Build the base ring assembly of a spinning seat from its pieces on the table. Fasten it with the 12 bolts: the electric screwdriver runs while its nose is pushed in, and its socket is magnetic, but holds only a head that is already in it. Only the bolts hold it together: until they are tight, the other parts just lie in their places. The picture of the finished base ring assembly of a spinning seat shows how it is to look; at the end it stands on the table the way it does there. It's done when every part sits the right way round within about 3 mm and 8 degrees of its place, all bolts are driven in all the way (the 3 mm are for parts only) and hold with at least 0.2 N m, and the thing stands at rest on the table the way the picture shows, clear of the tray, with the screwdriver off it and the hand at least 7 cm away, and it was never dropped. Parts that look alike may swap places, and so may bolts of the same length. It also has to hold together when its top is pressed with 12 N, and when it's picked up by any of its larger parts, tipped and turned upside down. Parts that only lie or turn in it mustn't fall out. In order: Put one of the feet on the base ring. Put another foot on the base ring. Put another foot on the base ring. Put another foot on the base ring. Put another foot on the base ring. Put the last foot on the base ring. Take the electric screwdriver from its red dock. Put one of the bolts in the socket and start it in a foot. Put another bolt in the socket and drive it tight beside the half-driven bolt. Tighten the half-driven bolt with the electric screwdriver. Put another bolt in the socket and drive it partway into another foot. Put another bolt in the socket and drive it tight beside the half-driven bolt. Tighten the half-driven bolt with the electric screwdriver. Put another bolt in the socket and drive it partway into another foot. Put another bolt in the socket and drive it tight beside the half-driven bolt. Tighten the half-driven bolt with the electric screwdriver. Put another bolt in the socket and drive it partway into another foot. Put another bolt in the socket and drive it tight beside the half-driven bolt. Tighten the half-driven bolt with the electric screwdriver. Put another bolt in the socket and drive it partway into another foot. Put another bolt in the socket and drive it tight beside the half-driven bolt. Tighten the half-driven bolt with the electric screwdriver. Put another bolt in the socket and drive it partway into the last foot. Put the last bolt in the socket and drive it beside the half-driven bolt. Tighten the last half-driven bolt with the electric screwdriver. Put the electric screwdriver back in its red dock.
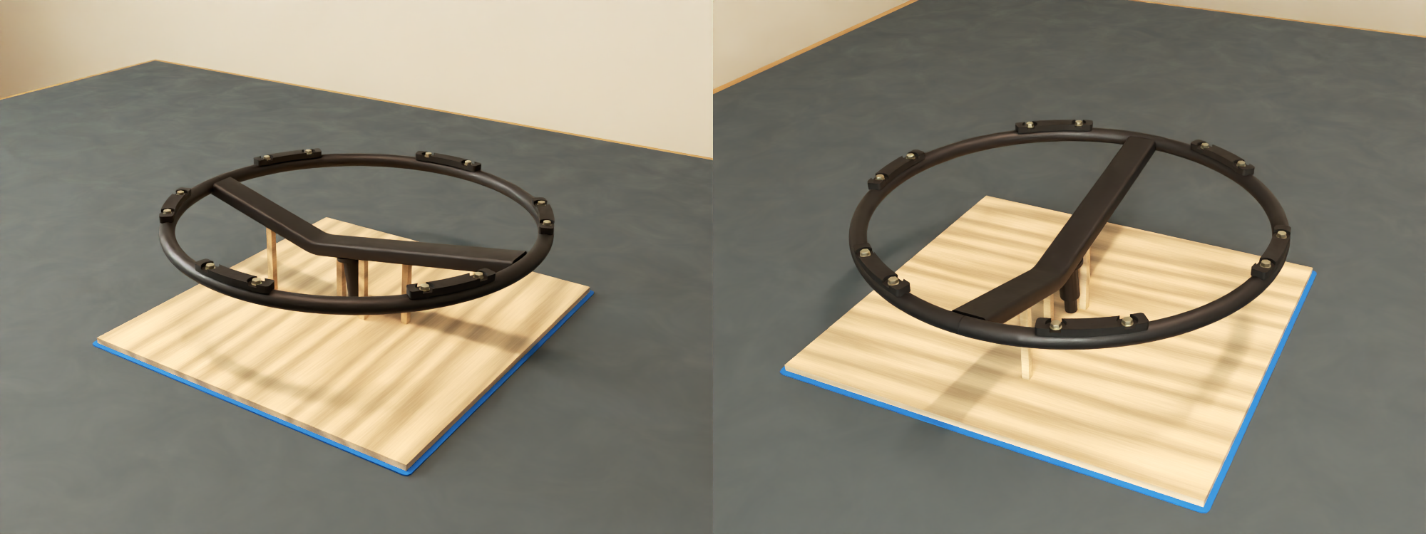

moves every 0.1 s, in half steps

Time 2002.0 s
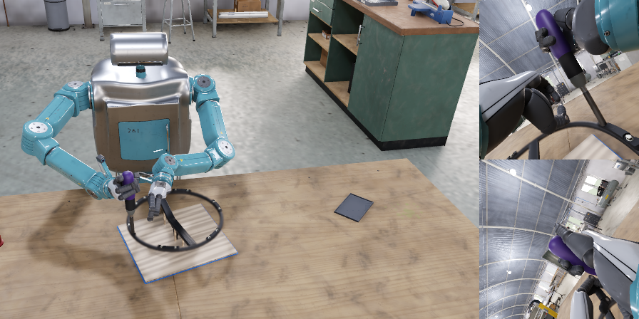C531 R443698545591459498495494400000t567595578i521531575m505527563e344702606 L444733541487570430482568572004t518467606i518439608m506456574e493734647

hold
R499510502
hold
R500510500
hold
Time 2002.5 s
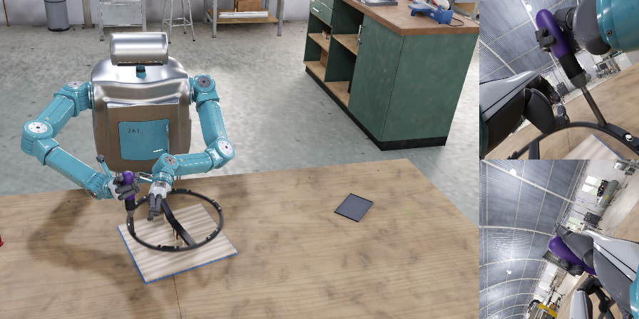C531 R442699545591459498495494400000t567595578i521531575m505527563e344702606 L444733541487570430482568572004t518467606i518439608m506456574e493734647

R501512498
hold
hold
hold
hold
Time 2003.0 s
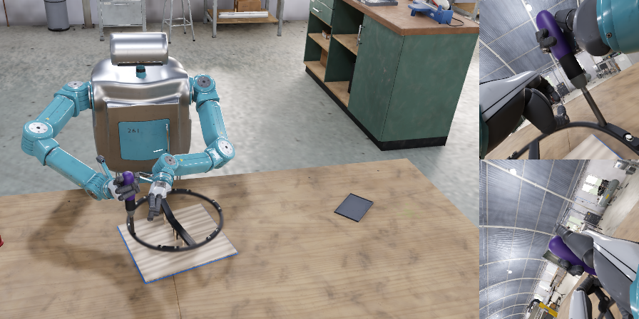C531 R443699545591459498495494400000t567595578i521531575m505527563e344703606 L444733541487570430482568572004t518467606i518439608m506456574e493734647

hold
hold
hold
hold
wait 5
R500506500
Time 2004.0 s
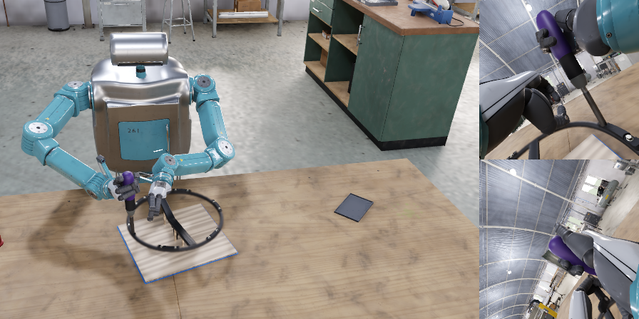C531 R443699545591459498495494400000t567595578i521531575m505527563e344703606 L444733541487570430482568571004t518467606i518439608m506456574e493734647

R500502500
R500492500
R500484500
R500480500
R499476502
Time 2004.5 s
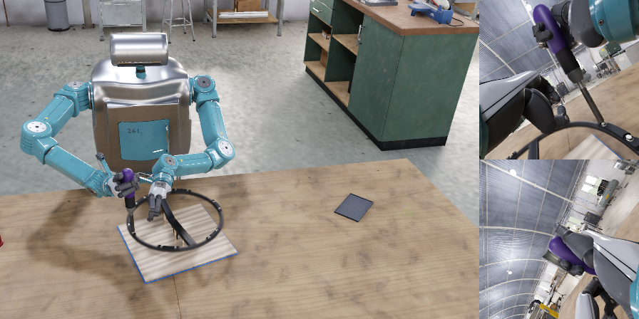C531 R443696545591459498495494400000t567595578i521531575m505527563e344702606 L444733541487570430482568572004t518467606i518439608m506456574e493734646

hold
R501496498500500500500
hold
hold
hold
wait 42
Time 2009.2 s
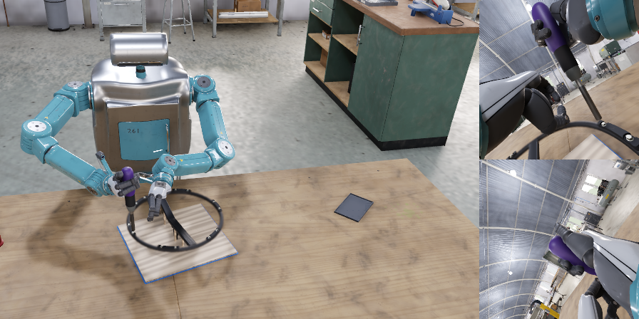C531 R443695545591458498495494400000t567595578i521531575m505527563e344701606 L444734541487570430482568572004t518467606i518439608m506456574e493734647

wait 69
L502496501
R499496502 L505488503
R499490502 L512476504t500504500i500496500
R500482500e498484499 L520458504t499509501i499490500
R498474499 L531438505t499511501i498487500
